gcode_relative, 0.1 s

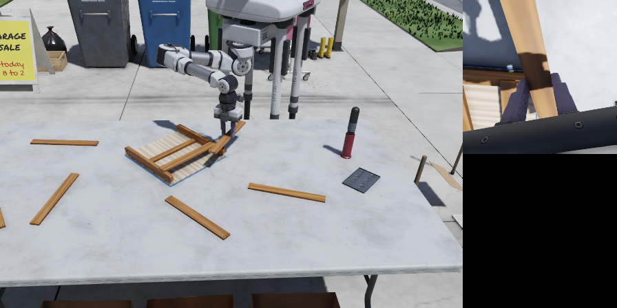R 597 163 865, 1 4 -100, -11 99 4, 32. Base. Camera 1873 933 1727, -72 -43 -54, -52 85 2

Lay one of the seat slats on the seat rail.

G91 G1 X16.8 Y-13.8 Z0.8 A0.3 B-0.3 C-2.2 S20.4
